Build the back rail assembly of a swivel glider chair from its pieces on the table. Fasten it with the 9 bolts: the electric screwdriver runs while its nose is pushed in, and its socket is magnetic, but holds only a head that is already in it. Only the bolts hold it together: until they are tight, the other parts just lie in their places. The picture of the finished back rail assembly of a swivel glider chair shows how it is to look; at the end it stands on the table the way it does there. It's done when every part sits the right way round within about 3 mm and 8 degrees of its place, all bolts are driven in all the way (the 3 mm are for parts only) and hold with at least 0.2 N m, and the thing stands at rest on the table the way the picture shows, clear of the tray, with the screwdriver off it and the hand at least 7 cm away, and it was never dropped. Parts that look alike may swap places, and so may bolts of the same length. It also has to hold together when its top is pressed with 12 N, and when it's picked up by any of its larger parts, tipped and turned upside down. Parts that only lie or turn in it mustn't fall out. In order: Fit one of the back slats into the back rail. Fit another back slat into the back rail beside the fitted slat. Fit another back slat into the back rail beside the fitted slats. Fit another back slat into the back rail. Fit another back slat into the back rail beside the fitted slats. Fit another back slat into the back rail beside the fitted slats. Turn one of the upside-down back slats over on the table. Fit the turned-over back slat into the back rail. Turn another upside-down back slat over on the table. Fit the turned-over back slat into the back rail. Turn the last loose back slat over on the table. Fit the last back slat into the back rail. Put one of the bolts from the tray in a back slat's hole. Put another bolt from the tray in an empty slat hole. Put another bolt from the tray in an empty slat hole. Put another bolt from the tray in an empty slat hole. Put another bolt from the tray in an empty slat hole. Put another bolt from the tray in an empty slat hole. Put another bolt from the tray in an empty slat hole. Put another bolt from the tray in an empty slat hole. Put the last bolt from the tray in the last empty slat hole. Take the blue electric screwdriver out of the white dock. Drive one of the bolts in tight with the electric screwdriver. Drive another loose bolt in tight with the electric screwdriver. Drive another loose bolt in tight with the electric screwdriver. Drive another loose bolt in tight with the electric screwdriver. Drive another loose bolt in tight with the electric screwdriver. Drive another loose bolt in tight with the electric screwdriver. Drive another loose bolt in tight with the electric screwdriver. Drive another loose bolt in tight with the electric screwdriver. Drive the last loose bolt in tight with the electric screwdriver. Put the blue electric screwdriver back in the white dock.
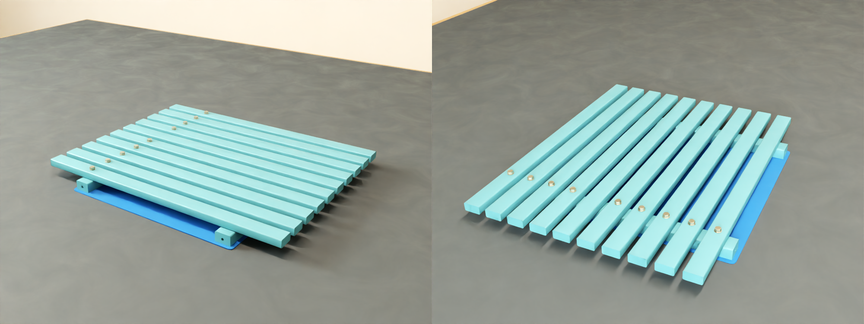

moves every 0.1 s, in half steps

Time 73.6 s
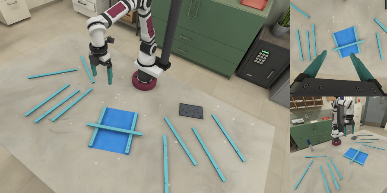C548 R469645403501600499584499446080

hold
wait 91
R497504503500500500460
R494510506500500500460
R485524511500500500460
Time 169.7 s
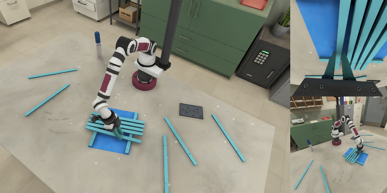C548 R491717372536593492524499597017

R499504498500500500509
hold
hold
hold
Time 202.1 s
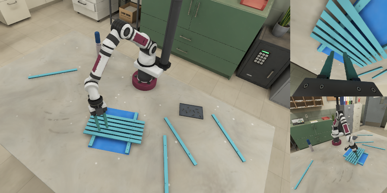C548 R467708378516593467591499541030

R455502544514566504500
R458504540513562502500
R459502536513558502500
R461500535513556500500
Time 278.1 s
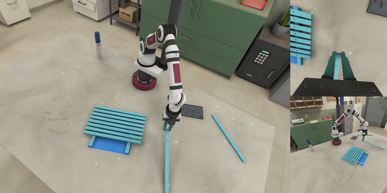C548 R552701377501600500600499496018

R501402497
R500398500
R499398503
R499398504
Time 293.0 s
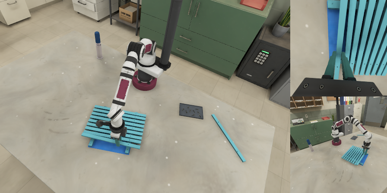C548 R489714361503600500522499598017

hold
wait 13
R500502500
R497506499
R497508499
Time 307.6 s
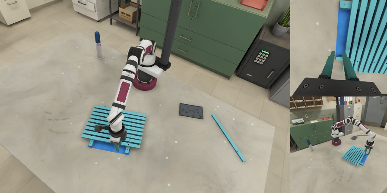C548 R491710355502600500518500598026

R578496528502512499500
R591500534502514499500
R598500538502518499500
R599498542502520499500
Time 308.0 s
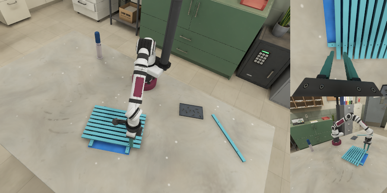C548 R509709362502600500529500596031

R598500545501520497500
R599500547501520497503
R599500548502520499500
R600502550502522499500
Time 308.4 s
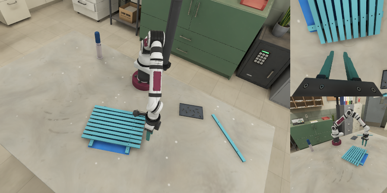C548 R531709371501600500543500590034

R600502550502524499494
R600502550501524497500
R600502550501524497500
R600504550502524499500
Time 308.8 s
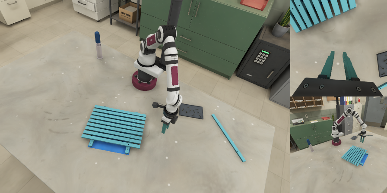C548 R553709382501600499559500581028

R600502550502524499500
R597502549501526497500
R598502545501526497500
R601502542501524497500
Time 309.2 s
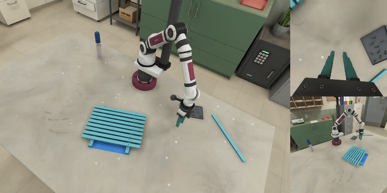C548 R574710393500600499573500569028

R603500541501524497500
R604502543503524497500
R604504543503524497500
R602506543501524497500
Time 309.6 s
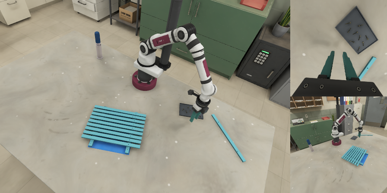C548 R596710401500600500584500554028

R602504543501522497500
R600502544501520497500
R596502545501520497500
R591502543501518497500
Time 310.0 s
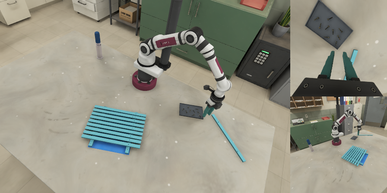C548 R617711411500600501591500540028

R582502539501516497500
R560500531501512497500
R538500520501508497500
R519500509
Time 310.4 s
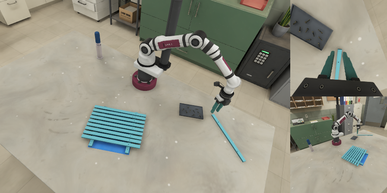C548 R630711417500600501595500532028

hold
R503500501499500498500
hold
R500500500
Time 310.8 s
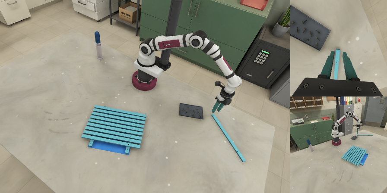C548 R631711418501600501595499531028

hold
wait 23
R500502500500500500496
R500512500
R497524499
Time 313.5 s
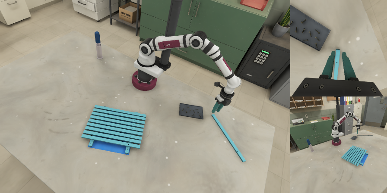C548 R631712418501600501595499531024

R497534499
R497536499
R498530501
R498524501
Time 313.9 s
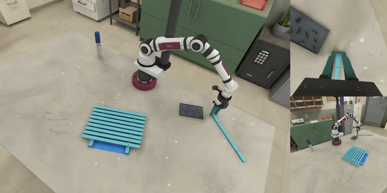C548 R630720418501600501595499531024

R500516500
R500510500
R501506502
hold
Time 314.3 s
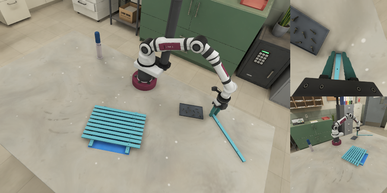C548 R630721418501600501595499531024

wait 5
R500500500
R500498500500500500497
R500498500500500500496
R500500500500500500509
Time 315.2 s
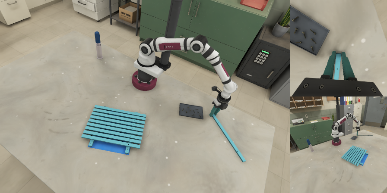C548 R630721418501600501595499531020

R500500500500500500497
hold
R500500500500500500497
R500500500
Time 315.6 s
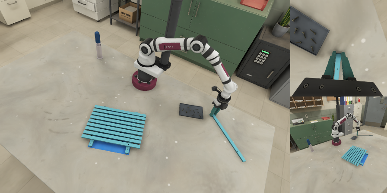C548 R630721418501600501595499531018

R500500500500500500497
hold
hold
hold
hold
hold
R500500500500500500496
R500500500500500500509
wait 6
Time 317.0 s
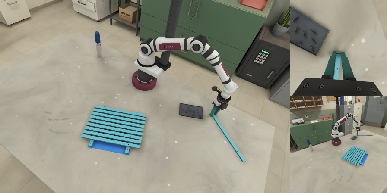C548 R630721418501600501595499531018

R500496500
R501486502
R501472502
R500458500
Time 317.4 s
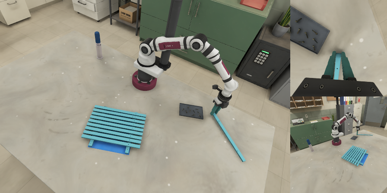C548 R630717418501600501595499531018

R499444498
R498436501
R498426501
R498412501
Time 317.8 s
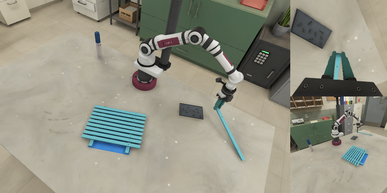C548 R630702418501600501595499531018

R497400503
R495396504
R495396504
R494400502
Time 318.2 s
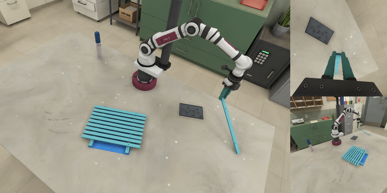C548 R629679419501600501595498531018

R495400504
R495398504
R497398503
R498398501
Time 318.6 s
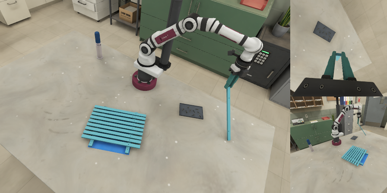C548 R628657419501600501595499532018

R498402501
R494408500503500501500
R485424498508506504500
R467448496516516505500
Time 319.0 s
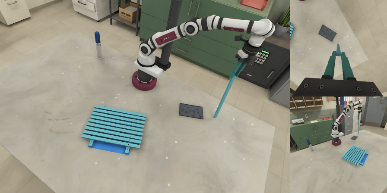C548 R626638419500600504596499529018

R446472496525524505500
R423486501531530505500
R407492510533532506500
R402496520531532505500
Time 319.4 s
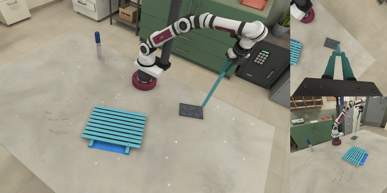C548 R609635420501596526600497506018

R403498531528528504500
R405496538526526504500
R408494541526524502500
R409496545523522501500
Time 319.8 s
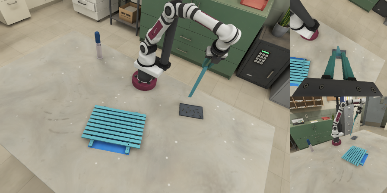C548 R589634428509590543599497486018

R411498551521518500500
R416496552521518500500
R423498547519516500500
R435506541516512499500
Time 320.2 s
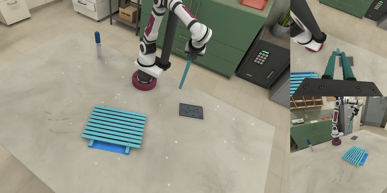C548 R572633438517583553596498473018

R453518531512508498500
R472536519506506500500
R485548505
R487548485501500502500
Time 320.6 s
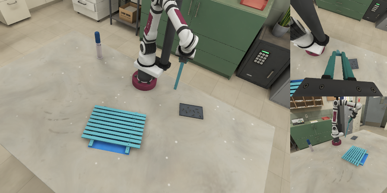C548 R566642441520581556595498469018

R485544465501500502500
R481536445
R478532429
R474534418
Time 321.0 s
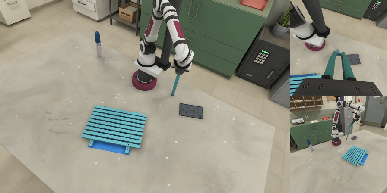C548 R562649428519580557595499469018

R472540417
R474546418
R477552421
R477560426
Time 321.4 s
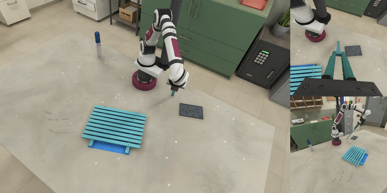C548 R556659410519580557595499469018

R477566428494500500500
R476570430490500501500
R477572434489500504500
R480574435489500504500
